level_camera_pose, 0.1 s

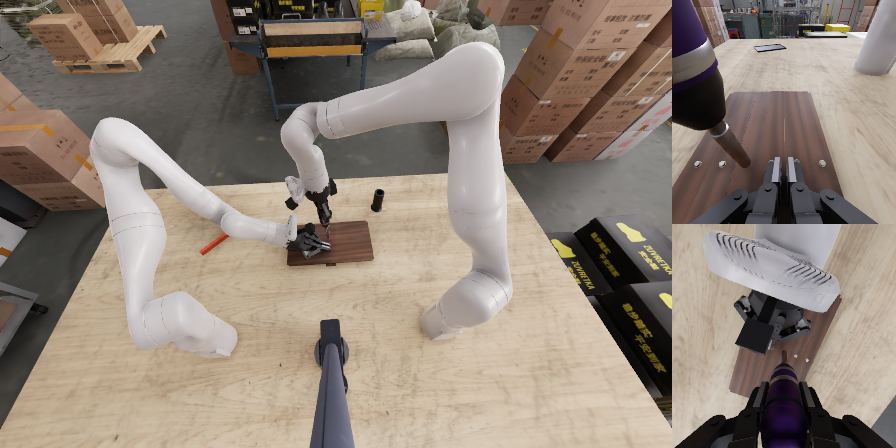R -42 630 470, 10 99 1, -41 3 91, 33. L -47 771 427, 82 56 6, 7 1 -100, 6. Camera 814, 0 83 56, 100 0 0
R490658367510599501459503591033 L488693357582556506507501400006

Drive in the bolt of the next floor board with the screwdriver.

R490658367510599501459503591023 L488694357582557506507500400008
